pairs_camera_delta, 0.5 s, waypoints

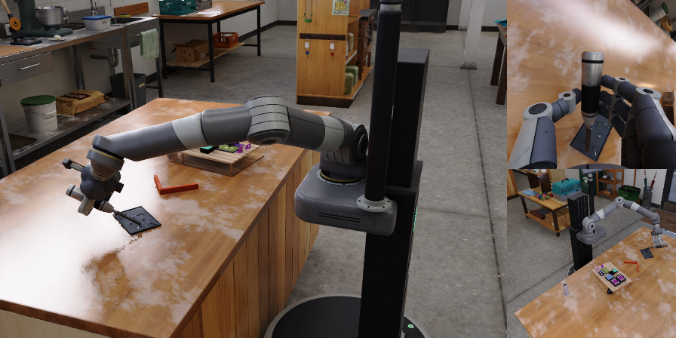R -460 86 1472, -38 45 80, 30 -76 57, 27, tips 0 -28 176, 30 23 177, 0 23 178, -30 23 177. Base. Camera 751, -2 -92 -39

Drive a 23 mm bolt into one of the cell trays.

position x=+5 y=-1 z=+5 rotation rx=+0.6 ry=+2.3 rz=+0.9 grip=-15 thumb thumb_x=+0 thumb_y=+27 thumb_z=-11 index index_x=+0 index_y=-12 index_z=-4 middle middle_x=+0 middle_y=-14 middle_z=-5 ring ring_x=+0 ring_y=-15 ring_z=-6 | base forward=+0 left=+0 turn_left=+0.0
